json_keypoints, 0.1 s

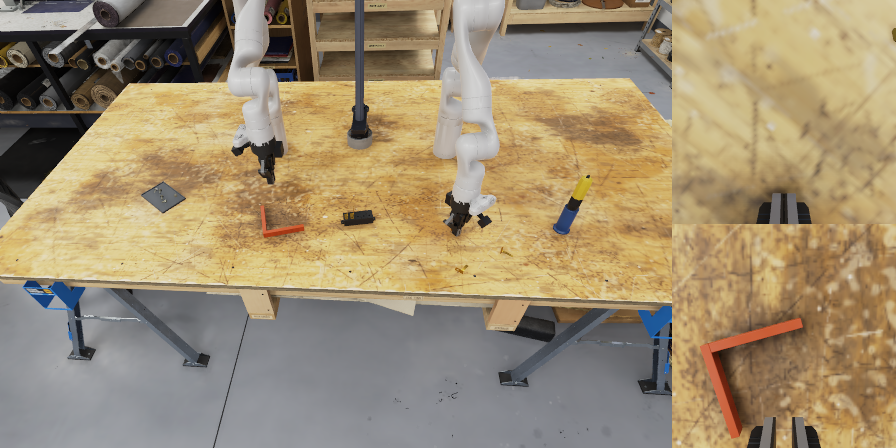R 418 -256 170, 0 0 -100, -100 0 0, 10. L 489 322 28, 0 0 -100, 64 -77 0, 0. Camera 1360 70 965, -68 -10 -73, -8 99 -5
{"right": {"points": [417.7, -256.4, 290.3, 432.7, -256.1, 170.3, 402.7, -256.2, 170.3]}, "left": {"points": [488.9, 322.0, 147.6, 495.5, 314.3, 27.6, 482.4, 330.0, 27.6]}}

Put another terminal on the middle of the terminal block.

{"right": {"points": [418.6, -253.5, 291.3, 433.6, -252.4, 171.3, 403.6, -252.0, 171.3]}, "left": {"points": [488.9, 322.0, 149.6, 495.3, 314.5, 29.6, 482.5, 329.9, 29.6]}}
